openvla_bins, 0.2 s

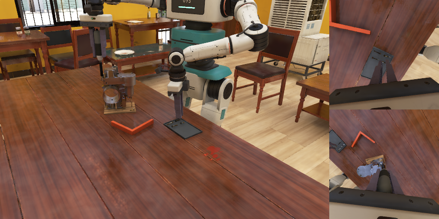R -288 -247 1123, -1 90 43, -98 -10 19, 30. L 64 20 1098, 8 86 50, 33 -49 81, 13. Base. Camera 553, 1 -90 -44

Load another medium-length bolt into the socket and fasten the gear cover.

128 128 128 128 128 128 0 132 127 129 125 84 99 26 128 128 128
